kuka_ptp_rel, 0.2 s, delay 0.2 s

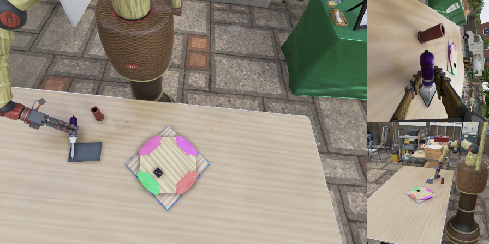R joints 47 78 25 47 38 78 -58, 507 -267 54, 6 83 -56, 21 54 82, 34. Torso joints 422. Base. Camera 858 241 959, -45 4 -89, -7 99 8

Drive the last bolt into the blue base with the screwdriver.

PTP_REL {A1 -0.14, A2 0.37, A3 -0.22, A4 -0.34, A5 0.09, A6 0.11, A7 0.18}
GRIP(20.5)
